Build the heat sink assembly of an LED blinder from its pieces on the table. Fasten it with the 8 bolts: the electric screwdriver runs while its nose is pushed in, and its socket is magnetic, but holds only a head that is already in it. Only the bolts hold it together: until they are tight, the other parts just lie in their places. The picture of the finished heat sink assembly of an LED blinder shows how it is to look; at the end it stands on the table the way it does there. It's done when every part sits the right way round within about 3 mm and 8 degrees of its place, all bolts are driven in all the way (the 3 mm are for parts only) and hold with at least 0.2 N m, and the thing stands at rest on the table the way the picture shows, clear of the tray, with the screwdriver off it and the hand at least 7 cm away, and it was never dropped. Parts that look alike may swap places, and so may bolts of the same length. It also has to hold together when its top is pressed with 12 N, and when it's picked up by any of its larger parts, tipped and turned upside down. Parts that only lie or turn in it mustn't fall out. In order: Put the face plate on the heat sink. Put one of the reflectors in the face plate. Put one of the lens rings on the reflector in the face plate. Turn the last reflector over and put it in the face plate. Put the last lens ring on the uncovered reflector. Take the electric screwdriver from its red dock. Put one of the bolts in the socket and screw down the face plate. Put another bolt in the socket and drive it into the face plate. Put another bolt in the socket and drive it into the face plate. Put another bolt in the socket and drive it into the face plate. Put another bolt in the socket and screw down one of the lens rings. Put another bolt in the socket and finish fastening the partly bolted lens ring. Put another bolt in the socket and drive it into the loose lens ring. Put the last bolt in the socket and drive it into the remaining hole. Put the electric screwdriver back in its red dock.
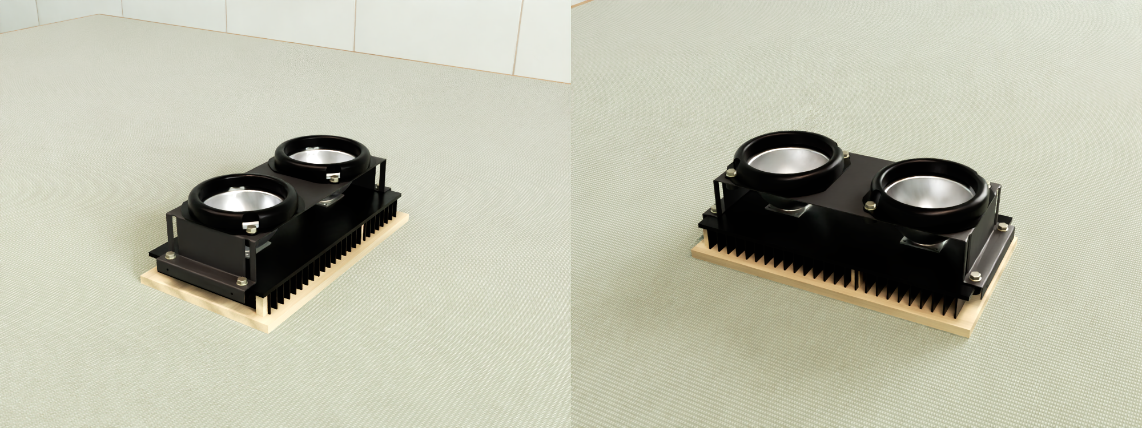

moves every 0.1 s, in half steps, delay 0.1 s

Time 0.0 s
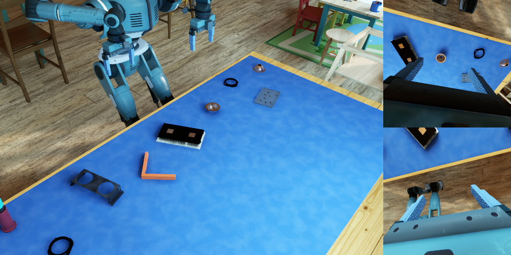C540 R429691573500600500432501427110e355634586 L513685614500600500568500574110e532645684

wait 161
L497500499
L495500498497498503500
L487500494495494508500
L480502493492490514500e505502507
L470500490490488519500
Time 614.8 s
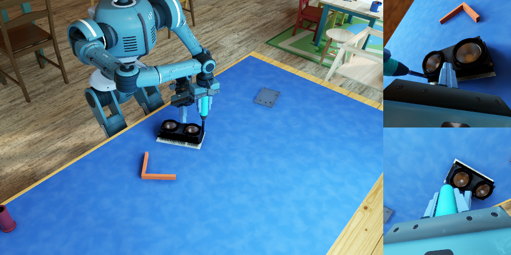C540 R515724547501600499410501457034e446667517 L493746552502559419428557540000e517729666

R501496497 L498510501
R501486497
R501476497
R502462499
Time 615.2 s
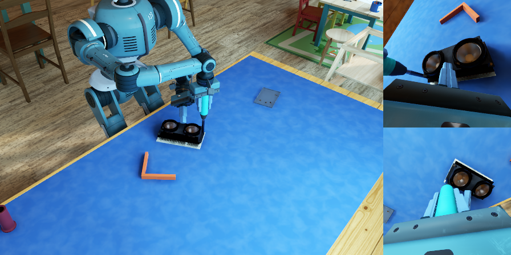C540 R515723547501600500410501457034e446666517 L493746552502559419428557540000e515730666

R501462502
R499466503
R498472501 L498508501e494504500
L498504501e489508498
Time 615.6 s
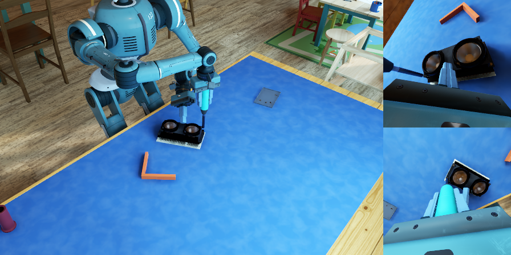C540 R515715548501600499410501457034e446663518 L493746552502559419428557540000e515730666

L498492501e484510498
L498472501e481510490
L508454503503500501500e484510487
L532446516509500501500e496502489
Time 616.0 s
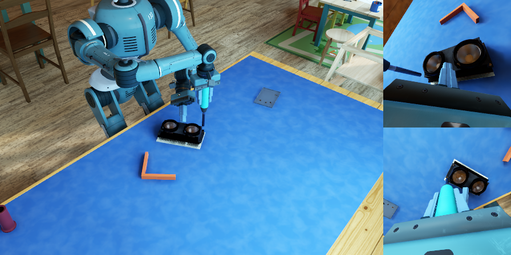C540 R515714547501600499410501457034e446662518 L493743552501560420428556541000e512732665

L556450530514498503500
L573464540519496504500
L582482546521496505514
L583492547521496505508
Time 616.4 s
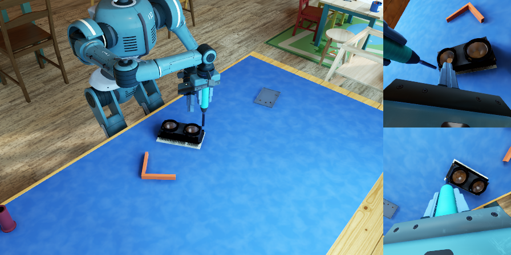C540 R515714547501600499410501457034e446662518 L503734557501567426427551545000e516729665

L583496549521496505500
L585498549523496504500
L586502551523494504500e542458525
L588506550522494502500
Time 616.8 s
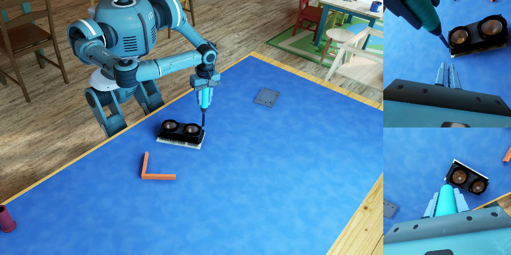C540 R515714547501600499410501457034e446662518 L521732568501578437424541550006e525722670

L588508550522494502500
L585508549522496502500
L585510549522496502500
L586512551522494502500
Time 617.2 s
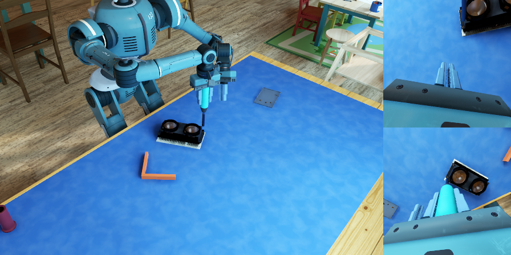C540 R515714547501600499410501457034e446662518 L539734578501587451421531553006e532714674

L586514551520494503500
L583516549520494503500
L583520549522494502500
L583518549524494501500
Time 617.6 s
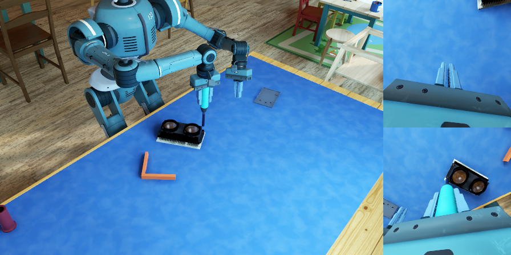C540 R515714547501600499410501457034e446662518 L557737589501594465418521554006e536708676

L583518549522494502500
L585518549522494500500
L585522549522494500500
L581528548522494500500
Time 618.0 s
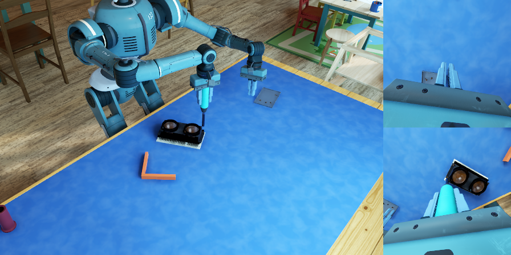C540 R515714547501600499410501457034e446662518 L573740598500598478416512553006e540704674

L576536548522494500500
L571540545519494499500
L559540537516496498500
L537542524510498498500
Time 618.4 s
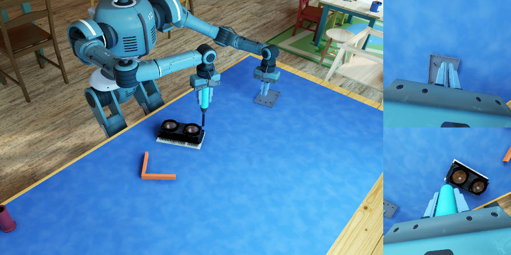C540 R515714547501600499410501457034e446662518 L591748609500600495413502550006e542701668

L517538511506498498500
L508528503
L502516499
hold
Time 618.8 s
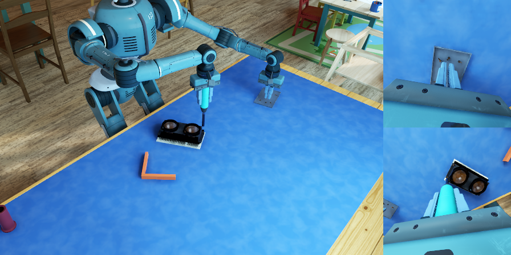C540 R515714547501600499410501457034e446662518 L597755612500600500413500549006e543701664

hold
hold
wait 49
L500500500500500500494
hold
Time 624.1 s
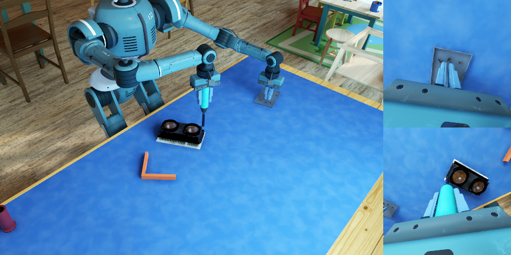C540 R515714547501600499410501457034e446662518 L597756612501600500413501549006e542701664

hold
hold
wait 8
L498504501500502500500
L499508503
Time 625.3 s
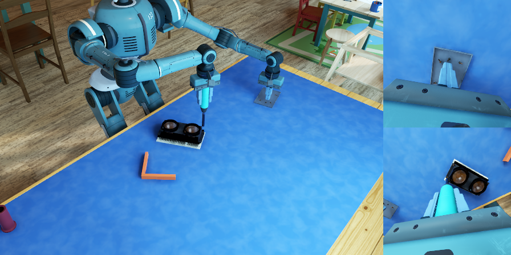C540 R515714547501600499410501457034e446662518 L597756612501600500413501549000e542701664

L499512503500502500500
L499512503500504500500
L499512503
L500510500
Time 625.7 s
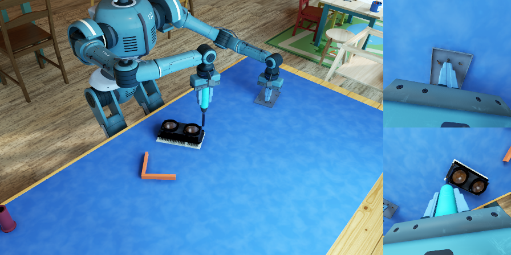C540 R515714547501600499410501457034e446662518 L596758613501600500414500551000e542702664

L499504496
L495500493
L493498488e503496497
L492500484
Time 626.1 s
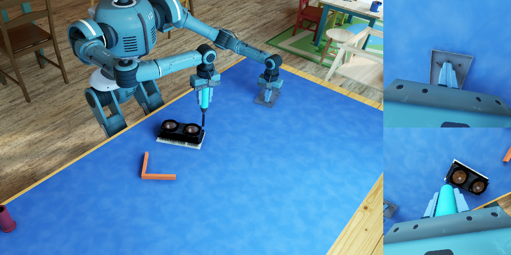C540 R515714547501600499410501457034e446662518 L596759612501600500414501551000e542703664

L494498485
L495500491
L499498498500504500500
L501496502500510500500
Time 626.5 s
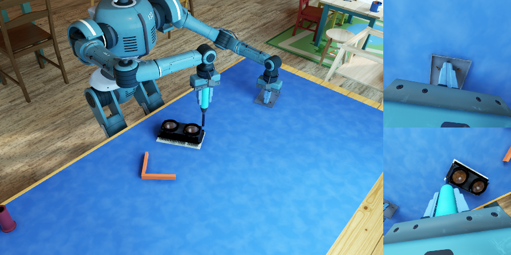C540 R515714547501600499410501457034e446662518 L595759609501600500414501551000e542702663

L503492501500518500500
L503490501500524500500
L502488499500526500500
L502488499500526500500
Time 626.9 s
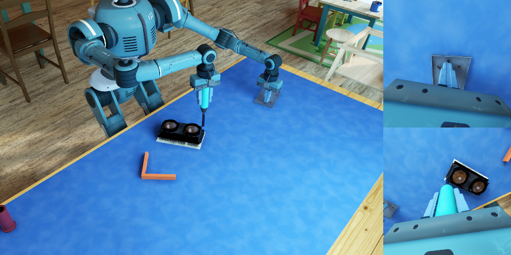C540 R515714547501600499410501457034e446662518 L595758610501600500422500563000e542702663

L502490499500522500500
L502494499500516500514
L502498499500508500511
hold
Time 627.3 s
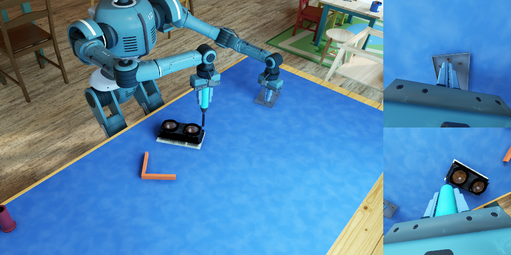C540 R515714547501600499410501457034e446662518 L595756609501600500431500573001e543700663

hold
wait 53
L500500500500500500503
hold
L500500500500500500497
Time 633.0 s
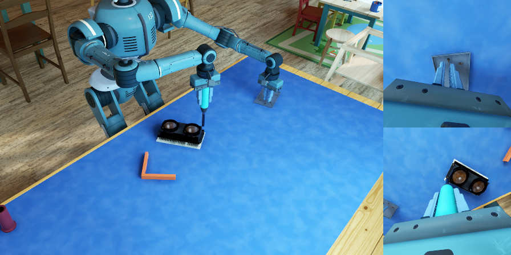C540 R515714547501600499410501457034e446662518 L596756609501600500432500573014e543700663

hold
hold
hold
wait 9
L498500501500492500500
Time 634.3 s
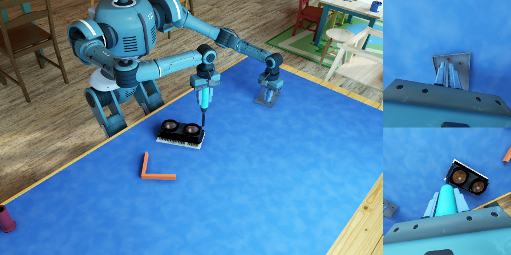C540 R515714547501600499410501457034e446662518 L596756609501600500432500573007e543700663

L498502501500484500500
L499506503500478500500
L501506502500476500500
L499504503500476500500
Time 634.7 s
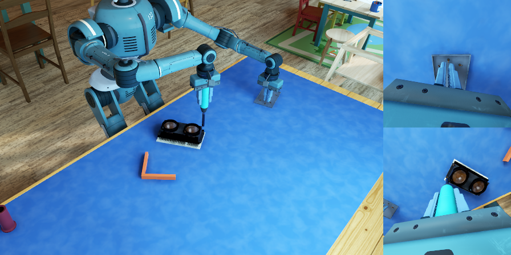C540 R515714547501600499410501457034e446662518 L595757610501600501424500565007e543701663

L498504501498476501500
L499504503500476500500
L499504503500476500500
L499504503500476500500
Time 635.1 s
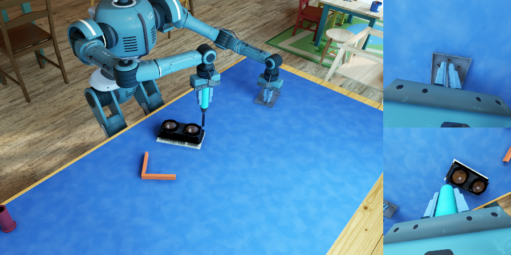C540 R515714547501600499410501457034e446662518 L595758610501600500413500550007e542702663

L499504503500478500500
L501504502500484500500
L500506500
L500508500
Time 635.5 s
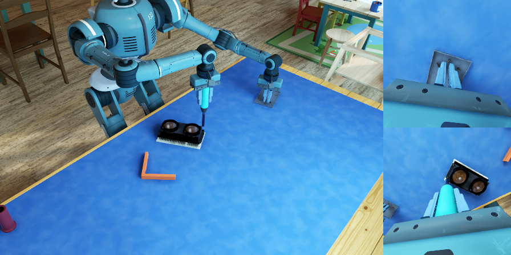C540 R515714547501600499410501457034e446662518 L595759610500600500407500538007e542703663

L498508501
L500508500
L500508500
L500506500
